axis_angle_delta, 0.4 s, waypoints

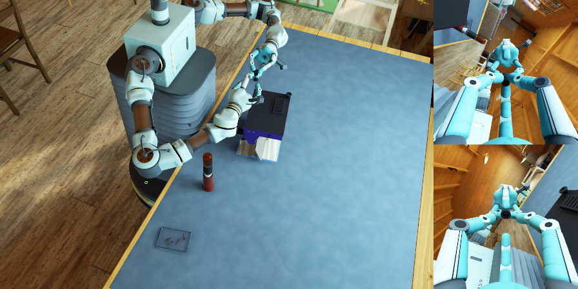R 430 -73 1105, 2 100 0, -1 0 -100, 42, tips 0 -29 146, 25 14 146, -25 15 147. L 432 -8 1105, -2 -100 -2, 87 -3 50, 11, tips 0 14 145, 11 -7 145, -12 -7 145. Base. Camera 713 -1063 2034, -24 57 -79, 92 40 1

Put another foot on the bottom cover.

right position: 0.0 0.0 0.0; rotation: -0.91 -0.36 -0.21 0.1; gripper: 4.2; thumb: 0.0 0.0 0.0; index: 0.1 0.0 0.1; middle: -0.1 0.0 0.0
left position: 0.0 -0.3 0.0; rotation: -0.99 -0.03 0.11 1.2; gripper: 0.0; thumb: 0.0 -0.5 -0.3; index: -0.7 0.3 -0.3; middle: 0.7 0.4 -0.4
base: 0.0 0.0 0.0
